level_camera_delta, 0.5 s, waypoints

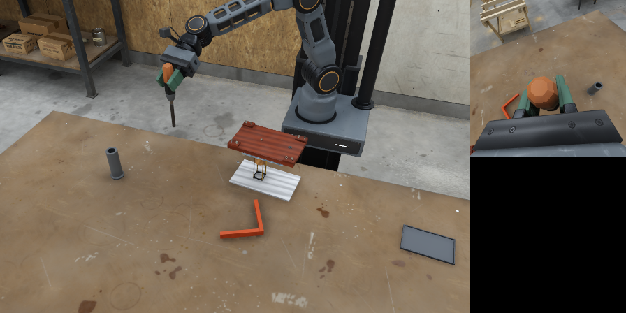R -192 585 1012, -46 47 -75, -85 0 52, 29. Base. Camera 979, 0 65 76, 100 0 0

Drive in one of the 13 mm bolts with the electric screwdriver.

R650507495500479500471 B500500500
